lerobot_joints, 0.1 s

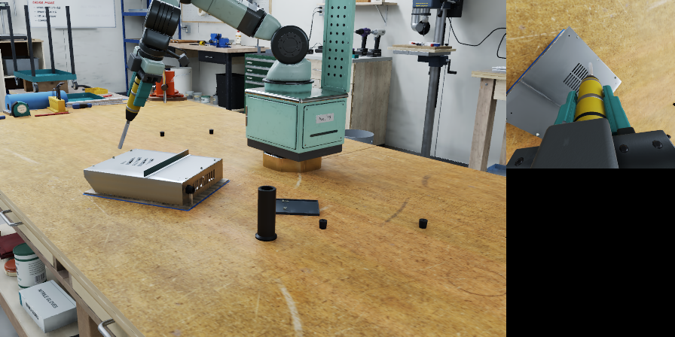R joints 41 60 74 106 96 -85 -116, 503 -71 1015, 15 -42 -90, -10 -91 40, 36. Camera 1094 1133 1217, -61 -74 -29, -77 63 1
{"j1.pos": 40.8, "j2.pos": 59.5, "j3.pos": 74.1, "j4.pos": 105.6, "j5.pos": 95.8, "j6.pos": -85.0, "j7.pos": -115.7, "grip.pos": 38}

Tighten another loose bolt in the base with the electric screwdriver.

{"j1.pos": 41.4, "j2.pos": 60.8, "j3.pos": 71.6, "j4.pos": 106.6, "j5.pos": 91.1, "j6.pos": -84.6, "j7.pos": -114.7, "grip.pos": 28}
